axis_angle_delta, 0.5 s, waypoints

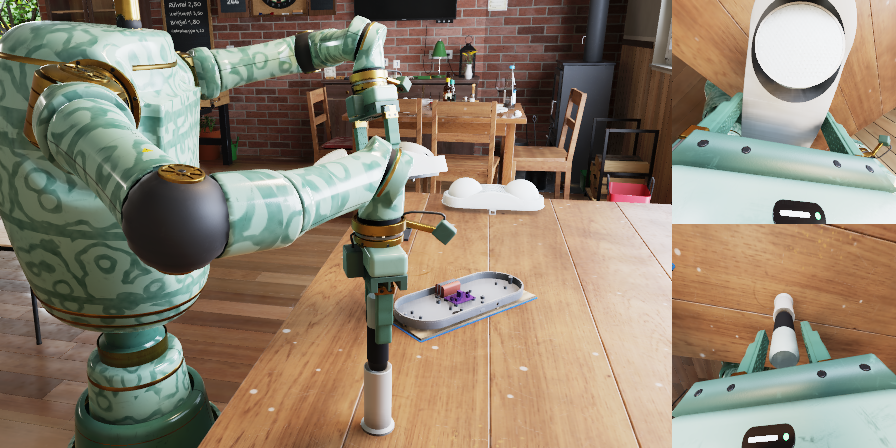R 439 -278 164, 0 -1 -100, 14 -99 0, 46. L 471 63 319, 10 -25 -96, 39 -88 27, 103. Base. Camera 374 -967 542, 2 95 -32, 100 -2 -2

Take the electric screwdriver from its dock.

right position: -0.1 0.0 -3.0; rotation: 0.16 -0.95 0.26 0.1
left position: 0.0 0.0 0.1; rotation: -0.93 0.37 0.02 0.1; gripper: 9.3
